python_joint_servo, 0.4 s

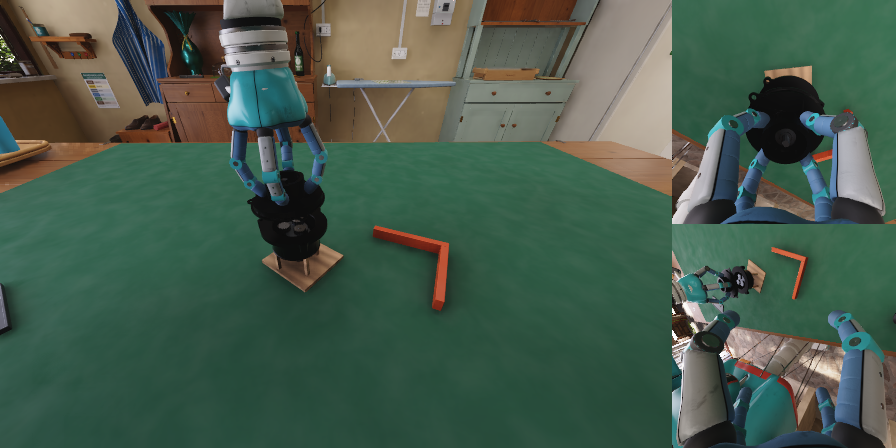R joints 98 107 -90 122 -41 69 -8, 335 -317 323, 0 57 -82, -82 -47 -32, 120, tips 0 -67 123, 67 0 123, 0 67 123, -66 0 123. L joints 83 31 -75 92 -93 82 75, 446 43 149, 0 -7 -100, 100 -4 0, 45, tips 0 32 122, 29 0 123, 0 -26 123, -28 0 123. Torso joints 435. Base. Head -3 35. Camera 165 -5 285, 82 -5 -58, -6 -100 0
right.servo_j([1.706, 1.868, -1.563, 2.133, -0.720, 1.198, -0.147])
right.gripper.move(0.120)
right.move_thumb(0.000, -0.067, 0.123)
right.move_index(0.067, 0.000, 0.123)
right.move_middle(0.000, 0.067, 0.123)
right.move_ring(-0.066, 0.000, 0.123)
left.servo_j([1.444, 0.540, -1.312, 1.612, -1.632, 1.436, 1.309])
left.gripper.move(0.045)
left.move_thumb(0.000, 0.032, 0.122)
left.move_index(0.029, 0.000, 0.123)
left.move_middle(0.000, -0.026, 0.123)
left.move_ring(-0.028, 0.000, 0.123)
torso.move(0.435)
base.move(0.000, 0.000, 0.000)
head.move(-0.058, 0.612)

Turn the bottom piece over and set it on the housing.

right.servo_j([1.694, 1.936, -1.514, 2.156, -0.881, 1.348, -0.562])
right.move_middle(0.000, 0.067, 0.124)
right.move_ring(-0.067, 0.000, 0.123)
left.servo_j([1.438, 0.461, -1.366, 1.504, -1.672, 1.442, 1.340])
left.gripper.move(0.030)
left.move_thumb(0.000, 0.020, 0.118)
left.move_index(0.010, 0.003, 0.116)
left.move_middle(0.003, -0.012, 0.118)
left.move_ring(-0.012, 0.003, 0.118)
head.move(-0.057, 0.612)
